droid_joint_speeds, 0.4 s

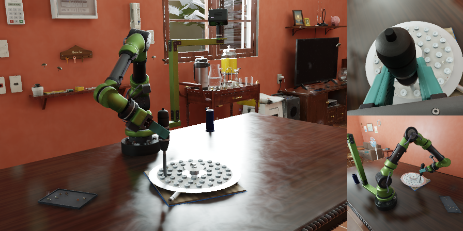R joints 24 32 -27 98 15 116 -1, 361 -143 936, 22 76 -62, 96 -27 0, 37. Camera 1256 -786 1228, -77 60 -21, 62 79 -3

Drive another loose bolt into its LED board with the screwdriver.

[0.00, -0.02, 0.00, -0.01, -0.02, 0.02, 0.01, 1.00]
